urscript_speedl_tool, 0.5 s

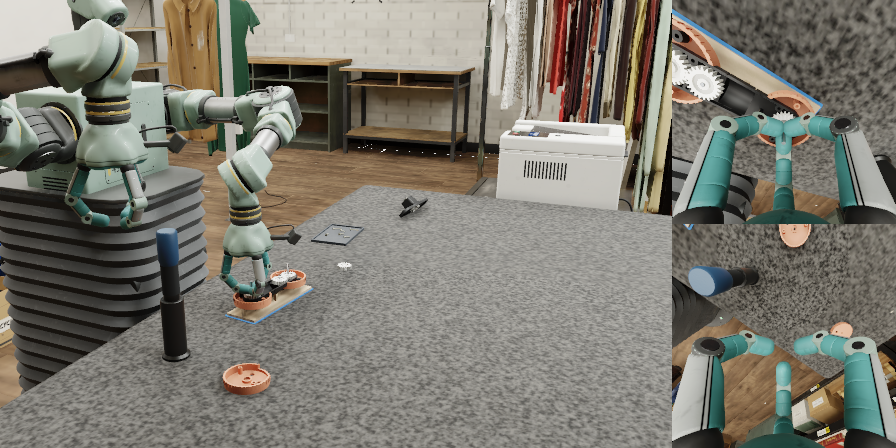R -312 285 918, 0 100 0, -24 0 -97, 25, tips 0 -21 133, 18 10 133, -18 10 132. L -165 515 1204, 3 100 2, 50 0 -87, 0, tips 0 8 132, 7 -4 132, -6 -4 132. Base. Camera 555, 0 30 96, 100 0 0

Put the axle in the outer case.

speedl(in_tool([0.000, 0.000, 0.000, 0.00, 0.00, 0.00]), a=5) # right
rq_move(210) # right
set_thumb([0.000, 0.000, 0.000]) # right
set_index([0.000, 0.000, 0.000]) # right
set_middle([0.000, 0.000, 0.000]) # right
speedl(in_tool([-0.001, 0.000, 0.007, 0.00, 0.00, 0.00]), a=5) # left
rq_move(255) # left
set_thumb([0.000, 0.000, 0.000]) # left
set_index([0.000, 0.000, 0.000]) # left
set_middle([0.000, 0.000, 0.000]) # left
set_base([0.000, 0.000, 0.000])
